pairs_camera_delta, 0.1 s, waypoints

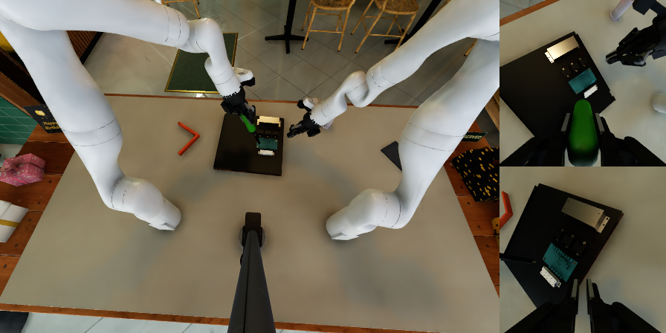R 186 -142 869, -48 30 83, 82 -19 54, 11. L -11 -182 756, 36 46 81, 72 41 -55, 32. Camera 805, 0 -45 -89

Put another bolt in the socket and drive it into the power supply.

R: position x=+30 y=+4 z=+2 rotation rx=-4.3 ry=+4.0 rz=+5.6 | L: position x=+21 y=-4 z=-2 rotation rx=+0.7 ry=-1.8 rz=+1.0 grip=-10
